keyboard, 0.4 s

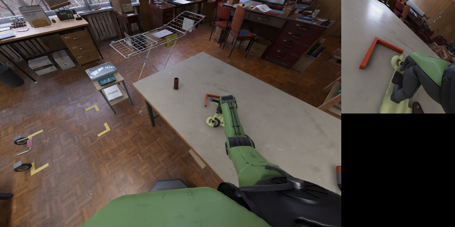R 366 677 534, 1 100 0, 55 -1 84, 30, tips 16 16 107, 16 78 107, 6 44 74, -10 41 66. Base. Head -5 54. Camera 1448, 0 81 59, 100 0 0

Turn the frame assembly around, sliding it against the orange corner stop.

> f5 w1 x2 thumb 1 3 0
